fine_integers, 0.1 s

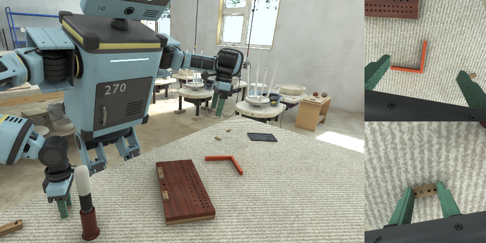R 267 -343 772, 0 0 -100, 85 -52 0, 37. L 385 257 1008, -7 -14 -99, -73 69 -5, 110. Base. Camera 909 -491 1303, -64 67 -37, 71 70 4
26691,-34338,77201,-27410,-15338,-20,3715,38463,25716,100804,11888,-27729,1602,11000,0,0,0

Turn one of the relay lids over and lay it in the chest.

26667,-34475,76901,-27410,-15323,-41,46,38753,23927,100911,11956,-28213,940,11000,-3,-1,0
